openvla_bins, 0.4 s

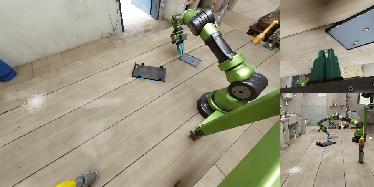R 297 -296 729, 29 90 33, 90 -37 23, 6. Camera 531, 0 -52 -85

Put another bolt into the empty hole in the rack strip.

65 146 95 168 65 85 13
